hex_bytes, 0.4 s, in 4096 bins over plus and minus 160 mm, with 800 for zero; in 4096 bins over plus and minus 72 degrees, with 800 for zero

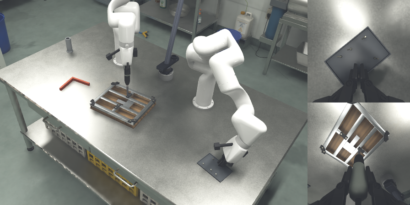R -111 987 1403, 0 100 -1, -16 1 99, 31. L 372 1189 943, -43 90 -2, -5 0 100, 6. Camera 1989, 2 66 75, 100 -3 0

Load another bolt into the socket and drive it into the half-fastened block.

8037FB86E800800800FFFA6C9A07E4800800800EF1
